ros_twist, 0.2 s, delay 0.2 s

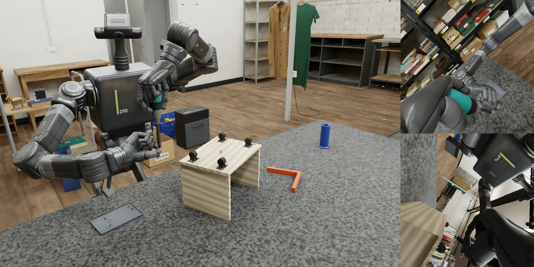R 523 -88 213, 39 92 -7, -91 40 10, 0, tips 18 40 106, 19 52 108, 6 45 63, -11 43 56, -22 42 51. L 523 -101 353, 2 0 -100, 10 99 1, 29, tips 15 -20 124, 24 -64 126, 7 -64 125, -10 -43 56, -22 -42 51. Base. Camera 1336 -492 600, -77 53 -35, 57 82 -4

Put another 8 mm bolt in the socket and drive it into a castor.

right_twist: {linear: {x: 0.000, y: 0.000, z: 0.000}, angular: {x: 0.00, y: 0.00, z: 0.00}}
right_gripper: {position: 0.000}
right_thumb: {thumb_x: 0.000, thumb_y: 0.000, thumb_z: 0.000}
right_index: {index_x: 0.000, index_y: 0.000, index_z: 0.000}
right_middle: {middle_x: 0.000, middle_y: 0.000, middle_z: 0.000}
right_ring: {ring_x: 0.000, ring_y: 0.000, ring_z: 0.000}
right_little: {little_x: 0.000, little_y: 0.000, little_z: 0.000}
left_twist: {linear: {x: 0.000, y: 0.000, z: 0.000}, angular: {x: 0.00, y: 0.00, z: 0.00}}
left_gripper: {position: 0.014}
left_thumb: {thumb_x: 0.000, thumb_y: 0.000, thumb_z: 0.000}
left_index: {index_x: 0.000, index_y: 0.000, index_z: 0.000}
left_middle: {middle_x: 0.000, middle_y: 0.000, middle_z: 0.000}
left_ring: {ring_x: 0.000, ring_y: 0.000, ring_z: 0.000}
left_little: {little_x: 0.000, little_y: 0.000, little_z: 0.000}
cmd_vel: {linear: {x: 0.000, y: 0.000}, angular: {z: 0.00}}
